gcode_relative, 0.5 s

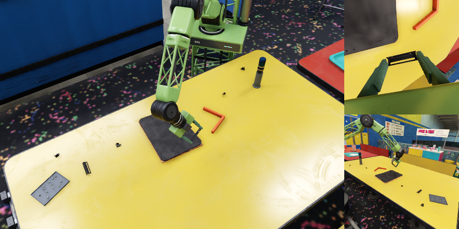R 941 126 871, -27 50 -82, -78 38 49, 73. Base. Camera 1804 327 1971, -64 -23 -73, -31 95 -3

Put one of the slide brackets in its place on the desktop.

G91 G1 X-4.9 Y0.3 Z2.4 A13.2 B-12.5 C-10.4 S63.4
